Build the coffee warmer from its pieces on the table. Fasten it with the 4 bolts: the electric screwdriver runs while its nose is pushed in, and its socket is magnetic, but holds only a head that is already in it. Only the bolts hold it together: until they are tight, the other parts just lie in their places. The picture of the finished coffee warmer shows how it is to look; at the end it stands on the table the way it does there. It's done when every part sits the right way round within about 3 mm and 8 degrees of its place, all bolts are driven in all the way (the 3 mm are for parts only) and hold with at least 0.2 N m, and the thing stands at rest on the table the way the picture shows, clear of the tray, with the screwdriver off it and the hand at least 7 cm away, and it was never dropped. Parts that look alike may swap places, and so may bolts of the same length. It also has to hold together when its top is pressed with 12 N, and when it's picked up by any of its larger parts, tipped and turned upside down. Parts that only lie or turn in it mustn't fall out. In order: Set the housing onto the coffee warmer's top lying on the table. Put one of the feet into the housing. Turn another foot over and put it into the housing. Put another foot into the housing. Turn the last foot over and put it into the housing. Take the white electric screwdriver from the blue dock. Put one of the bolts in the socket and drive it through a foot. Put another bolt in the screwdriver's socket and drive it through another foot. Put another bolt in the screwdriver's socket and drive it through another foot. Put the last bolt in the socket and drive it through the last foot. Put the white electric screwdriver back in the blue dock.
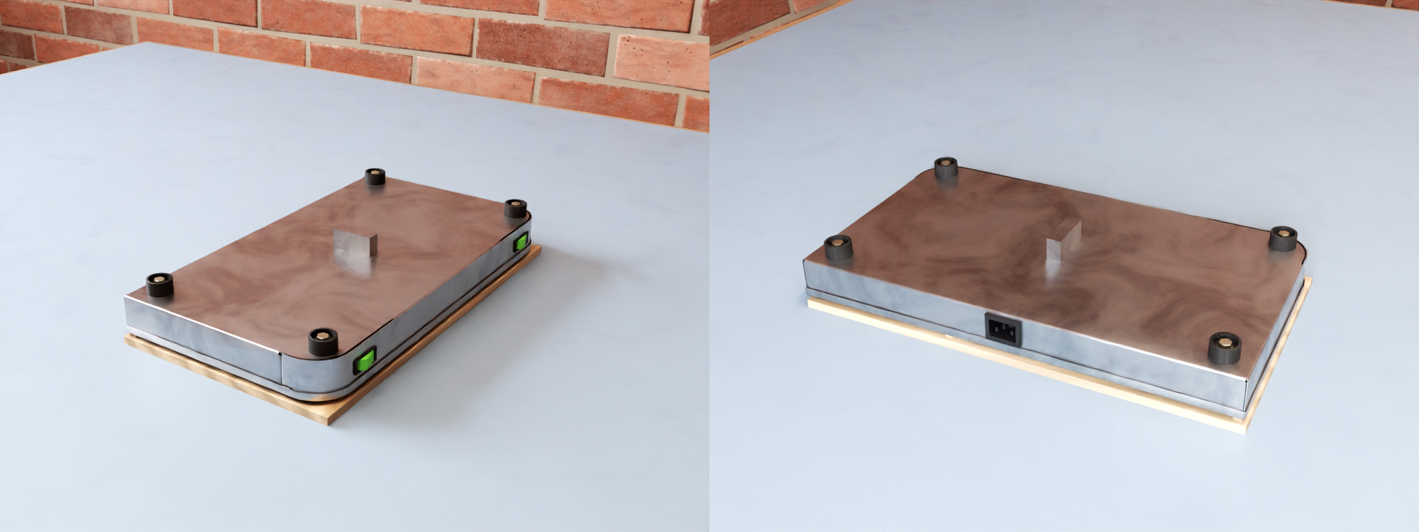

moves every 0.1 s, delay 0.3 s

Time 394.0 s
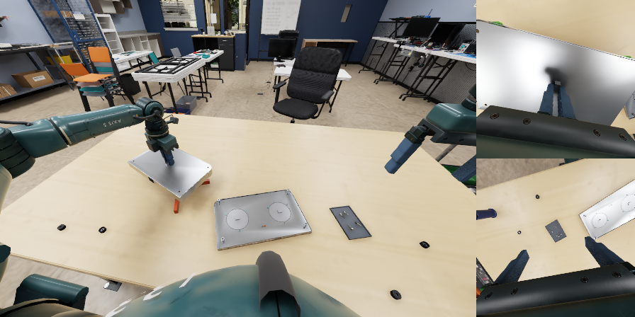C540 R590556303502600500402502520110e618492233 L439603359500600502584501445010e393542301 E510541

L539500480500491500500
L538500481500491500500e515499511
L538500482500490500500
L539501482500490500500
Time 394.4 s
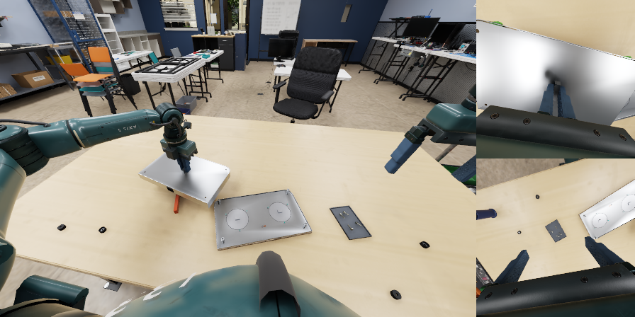C540 R590556303502600500402502520110e618492233 L456604351500600502591501458010e398543304 E510541

L539502481499490499500
L540501482500490499500
L540500482500490500500e525500514
Re499503499 L541500480500490500500
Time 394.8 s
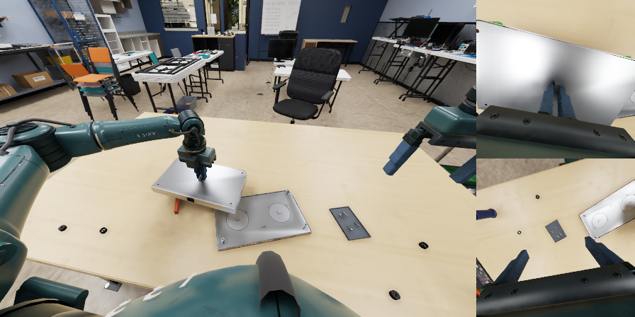C540 R590557303502600500402502520110e619493233 L472606343499600502596501473010e405545309 E510541

L541500480500490500500
L540499480500490499500
L539502480500490500500
L540500482500490500500
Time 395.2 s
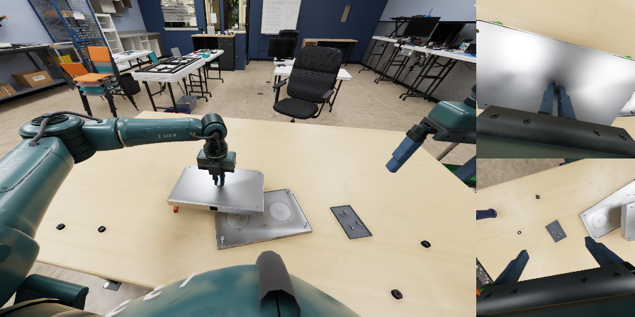C540 R590555303502600500402502520110e618492233 L490605335499600502599501488010e417544315 E510541

L541500481500491500500
L541500481500491499500
L538501482500491499500
L532503485500492500500
